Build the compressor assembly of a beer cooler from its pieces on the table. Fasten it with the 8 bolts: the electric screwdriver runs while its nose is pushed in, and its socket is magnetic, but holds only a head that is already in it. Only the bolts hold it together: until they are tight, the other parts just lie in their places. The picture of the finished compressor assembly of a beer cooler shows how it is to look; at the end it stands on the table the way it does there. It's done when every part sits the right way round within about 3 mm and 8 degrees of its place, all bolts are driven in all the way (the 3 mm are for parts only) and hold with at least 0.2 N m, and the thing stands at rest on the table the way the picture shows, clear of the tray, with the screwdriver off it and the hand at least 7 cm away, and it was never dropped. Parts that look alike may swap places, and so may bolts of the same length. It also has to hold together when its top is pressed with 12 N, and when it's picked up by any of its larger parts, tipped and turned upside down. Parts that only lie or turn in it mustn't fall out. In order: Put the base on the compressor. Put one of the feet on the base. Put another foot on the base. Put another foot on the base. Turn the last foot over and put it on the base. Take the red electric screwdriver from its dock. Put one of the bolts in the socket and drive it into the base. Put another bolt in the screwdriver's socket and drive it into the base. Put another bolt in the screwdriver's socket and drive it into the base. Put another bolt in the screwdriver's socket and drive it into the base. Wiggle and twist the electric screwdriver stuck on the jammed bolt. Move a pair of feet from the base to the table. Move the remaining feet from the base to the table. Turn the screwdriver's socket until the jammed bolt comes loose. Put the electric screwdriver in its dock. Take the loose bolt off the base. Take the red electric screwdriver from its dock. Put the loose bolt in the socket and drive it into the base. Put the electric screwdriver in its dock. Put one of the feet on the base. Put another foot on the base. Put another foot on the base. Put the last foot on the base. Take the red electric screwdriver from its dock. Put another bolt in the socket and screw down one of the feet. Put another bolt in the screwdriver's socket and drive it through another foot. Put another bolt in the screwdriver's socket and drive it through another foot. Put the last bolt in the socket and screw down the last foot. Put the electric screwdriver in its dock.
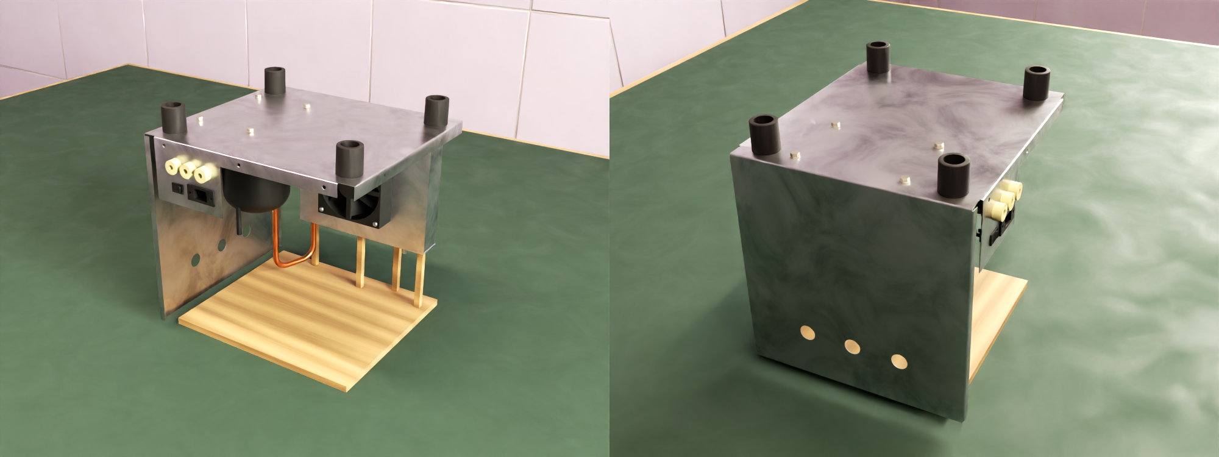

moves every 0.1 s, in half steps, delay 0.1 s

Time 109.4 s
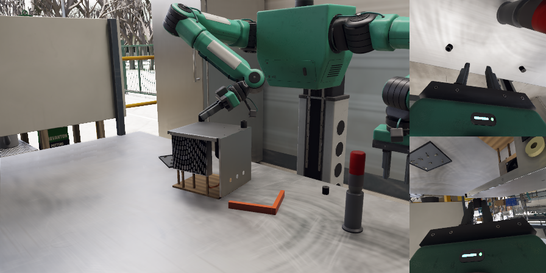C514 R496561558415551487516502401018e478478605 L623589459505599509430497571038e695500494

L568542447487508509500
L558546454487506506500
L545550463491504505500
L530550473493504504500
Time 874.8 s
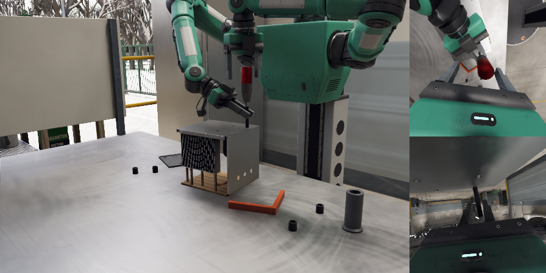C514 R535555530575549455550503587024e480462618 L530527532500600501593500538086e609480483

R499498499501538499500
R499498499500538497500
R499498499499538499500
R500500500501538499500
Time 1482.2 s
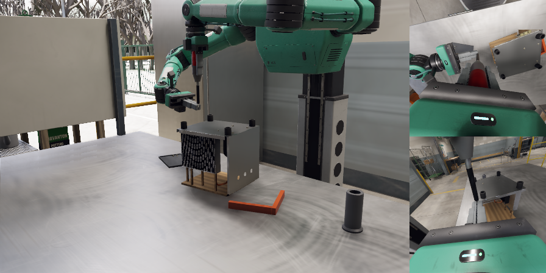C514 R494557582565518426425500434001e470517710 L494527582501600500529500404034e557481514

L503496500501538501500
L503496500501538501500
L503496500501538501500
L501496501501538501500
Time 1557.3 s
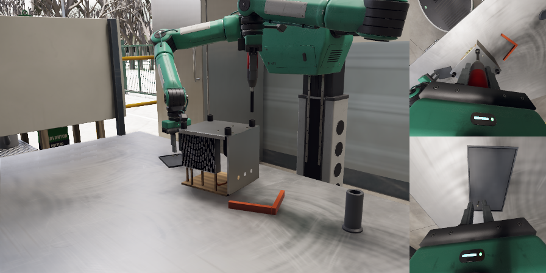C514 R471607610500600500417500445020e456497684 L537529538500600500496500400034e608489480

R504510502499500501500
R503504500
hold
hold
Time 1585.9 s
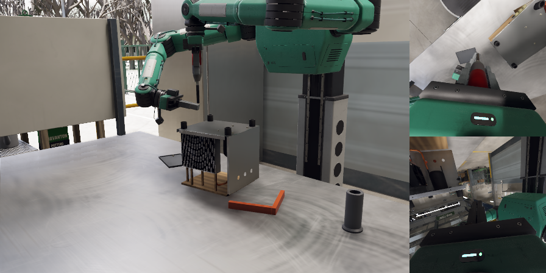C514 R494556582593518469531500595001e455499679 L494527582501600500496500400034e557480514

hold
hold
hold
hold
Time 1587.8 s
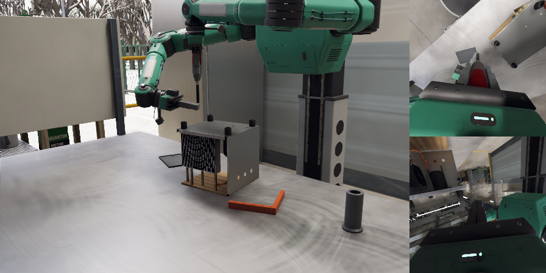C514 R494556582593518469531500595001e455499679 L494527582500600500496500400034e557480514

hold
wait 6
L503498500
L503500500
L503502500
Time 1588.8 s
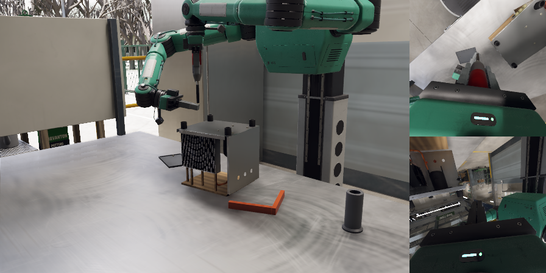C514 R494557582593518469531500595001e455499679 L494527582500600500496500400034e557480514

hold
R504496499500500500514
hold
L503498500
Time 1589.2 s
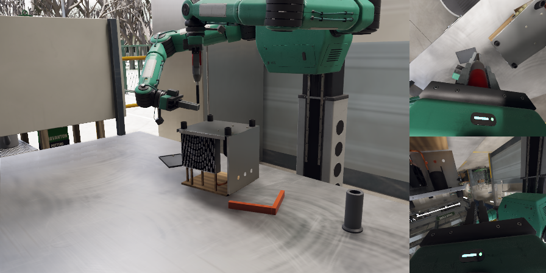C514 R494556582593518469531500595015e455499679 L493527582500600500496500400034e557481514

hold
R500498503 L504492499
R496496504 L506488497
R488496505 L511488488
R481494506 L519490473
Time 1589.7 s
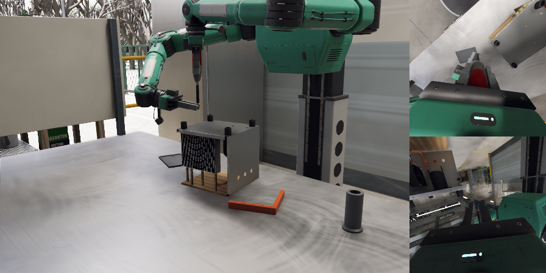C514 R493556582593518469531500595015e455499679 L494526582500600500496500400034e558480513

R480494507 L529496455
R484494506 L539504438
R493496504499500501500 L540514434
R499496501496500504500 L536522444
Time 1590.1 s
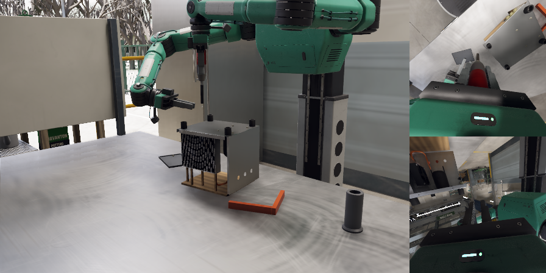C514 R489555584593518469531500595015e455499680 L500527571500600500496500400034e567481503

R503498500491498508500 L525524462
R506500500487496512500 L512522481
R507500499482496516500 L507516493
R509498498478496520500 L504508499
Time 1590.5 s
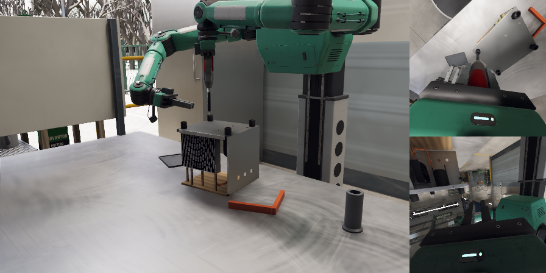C514 R489556584593522469529509595015e455498681 L504533564500600500496500400034e571484500

R507498496475494523500e500490500 L504502499500500500500
R509500498473494524500
R509500498473494524500
R509500498473494524500 L503498500
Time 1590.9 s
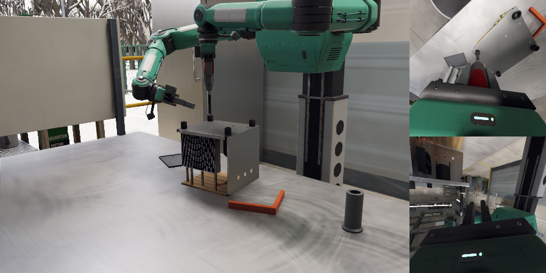C514 R490556583589531468522532592015e456496683 L504534564500600500496500400034e571484499

R507496496473494524500
R507498496473494524500
R507498496473494524500
R507498496473494524500
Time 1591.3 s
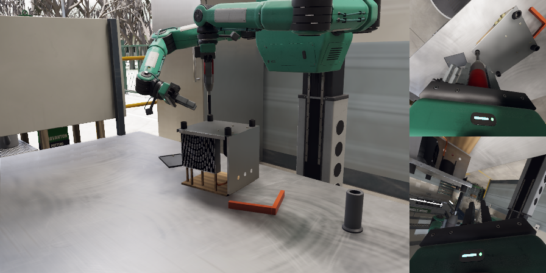C514 R491556582584540465510553584015e456496687 L504534564500600500496500400034e571484499

R507498496473494524500
R509498495472494523500
R507498496472494523540
R507498496473494524540
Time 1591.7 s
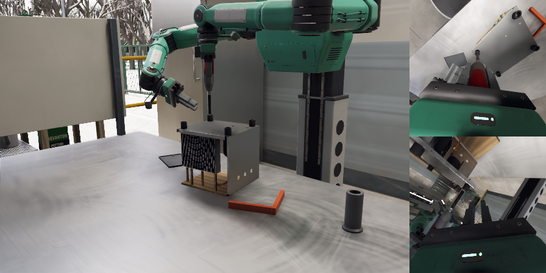C514 R492556581579546459496570571015e457496690 L504534564500600500496500400034e571484499

R507498496472494525540e501496513
R507498496472494525524
R506496495473496524500
R506496495473494524500
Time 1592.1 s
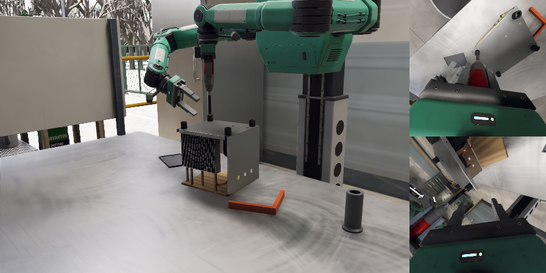C514 R493556580572551453479581555064e458495694 L504534564500600500496500400034e571485499

R507498496473494524500
R506496495472494523500
R506496495472494523500
R507496496473494524500
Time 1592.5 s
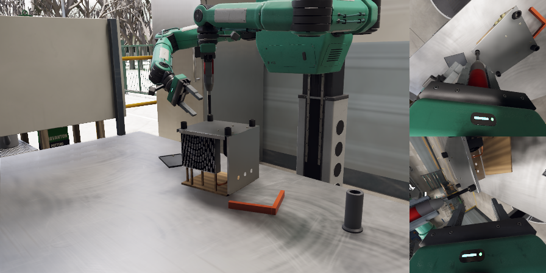C514 R493556579565552445462585536064e459497698 L504534564500600500496500400034e571485499

R509496495473494524500
R507496493472494525500
R507496493472494525500
R509496495472494523500
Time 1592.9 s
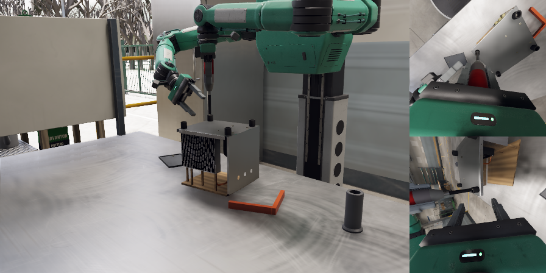C514 R494555578558552437445582516064e460498702 L504534564500600500496500400034e571485499

R507496496472496523500
R507494496473496524500
R506492495473494524500
R507492493473494524500
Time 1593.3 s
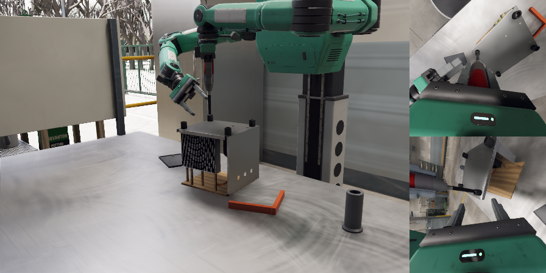C514 R495555577552547429431572498064e462501705 L504534564500600500496500400034e571485499

R509494495473494524500
R507494496470494524500
R507494496472494523500e512520511
R507492496473494524500
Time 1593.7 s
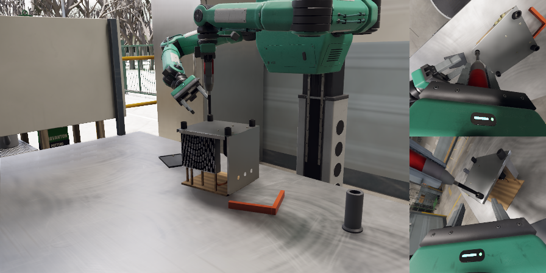C514 R496553576547540421419554479064e465505708 L504534564500600500496500400034e571484499

R509492495473494524500
R510494493472494523500
R509494495470494524500
R509494495472494525500
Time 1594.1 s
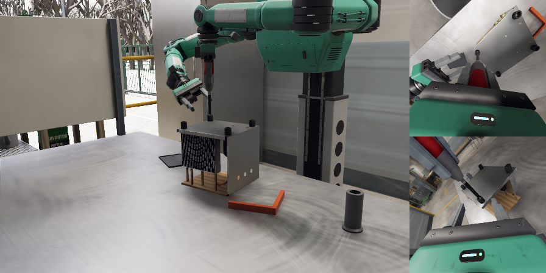C514 R497552575545532416413536467064e468512711 L504534564500600500496500400034e571484499

R510492496473494524500
R510492496475494523500
R509494498475496520500
R509494498478496517500
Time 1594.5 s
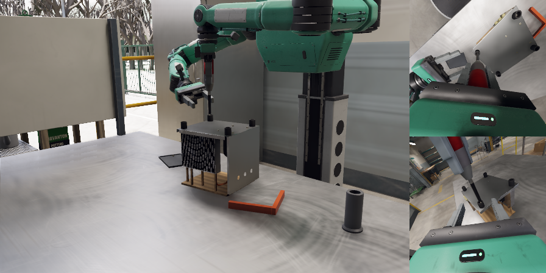C514 R499551574544523413410513458064e473520713 L504534564500600500496500400034e571484499

R507494499485496513500
R506496497490498509500
R504498499
R503498500499500501500
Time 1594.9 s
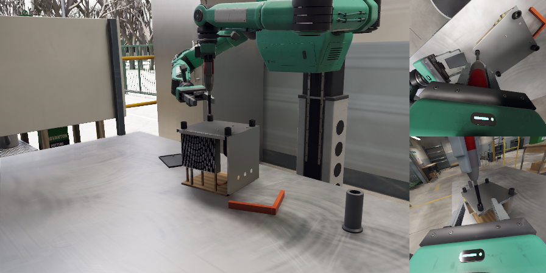C514 R499551574544517412410500456064e476524714 L504534564500600500496500400034e571484499

hold
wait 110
L506498500
L506500500
L504500502
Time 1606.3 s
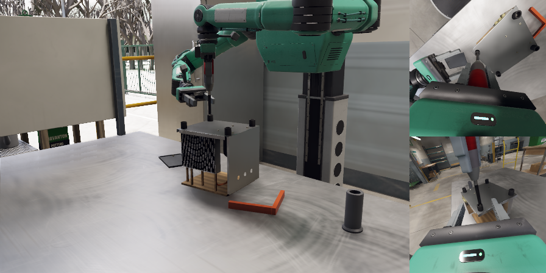C514 R499551574544517412410500456064e476524714 L504534564500600500496500400034e571484499

L504500502
L503500500
L503500500
hold
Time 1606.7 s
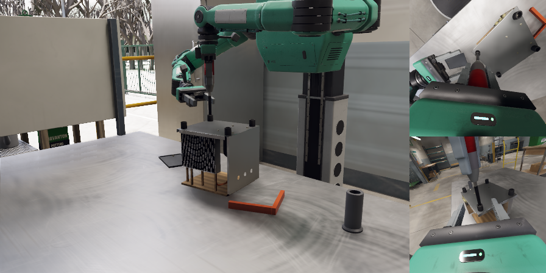C514 R499551574544517412410500456064e476524714 L504535564500600500496500400034e571485499

hold
hold
hold
L504496499
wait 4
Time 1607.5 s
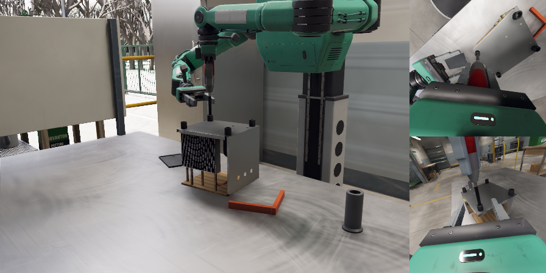C514 R499551574544517412410500456064e476524714 L504535564500600500496500400034e571485499

hold
hold
hold
hold
hold
hold
hold
hold
hold
hold
hold
hold
hold
hold
hold
hold
L503496503
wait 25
L504498499
hold
L504498499
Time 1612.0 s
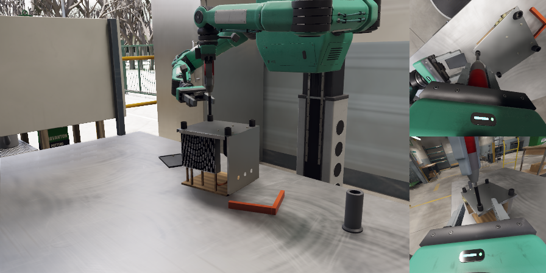C514 R499551574544517412410500456064e476524714 L504535564500600500496500400034e571485499

L506498500
hold
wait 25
L501496499
hold
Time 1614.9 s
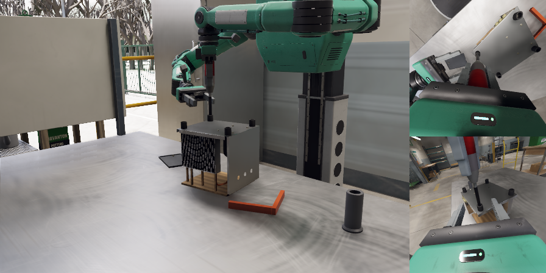C514 R499551574544517412410500456064e476524714 L504535564500600500496500400034e571485499

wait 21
L503498500
R504500499 L503500500
R504504499 L503504500e499514501
R503504500
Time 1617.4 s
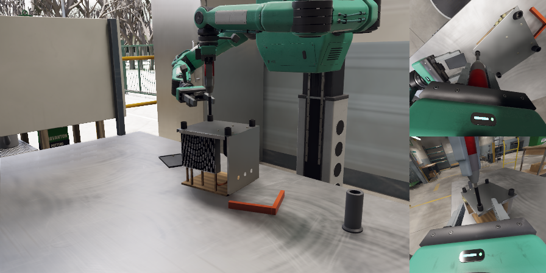C514 R500551574544517412410500456064e476525714 L504536564500600500496500400034e571486499

hold
hold
hold
hold
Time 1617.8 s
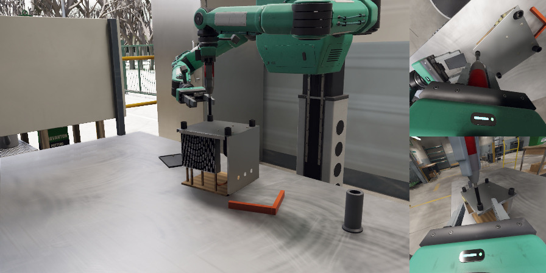C514 R499552574544517412410500456064e476525714 L504536564500600500496500400034e571487499

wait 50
L504498502
hold
hold
L503498500
hold
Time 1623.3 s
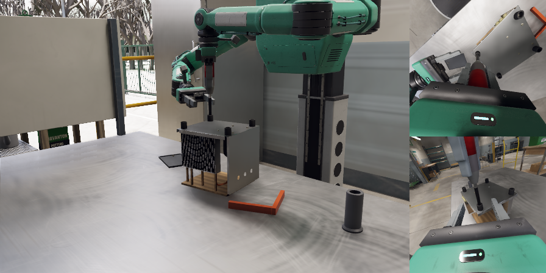C514 R499552574544517412410500456064e476525714 L504536564500600500496500400034e571487500

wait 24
L504498499
R503502500 L504500499
R503506500 L503504500
R503506500 L503504500
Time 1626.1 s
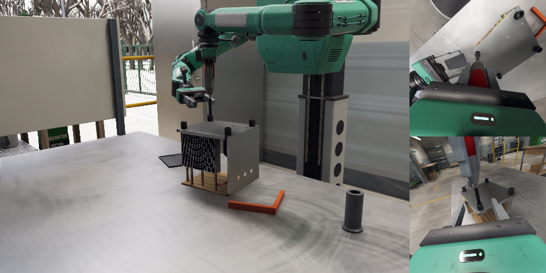C514 R499553574544517412410500455064e476526714 L504537564500600500496500400034e571487499

hold
hold
hold
hold
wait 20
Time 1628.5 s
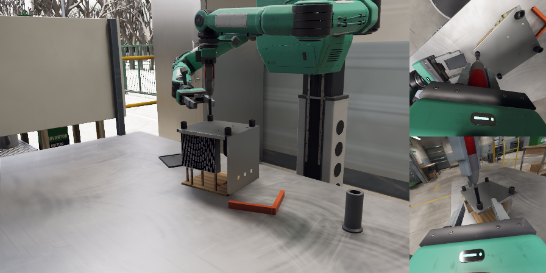C514 R499553574544517412410500456064e476526714 L504537564500600500496500400034e571487499

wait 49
R504502499 L503504500
R504508499 L503510500
R503510500 L503512500
hold
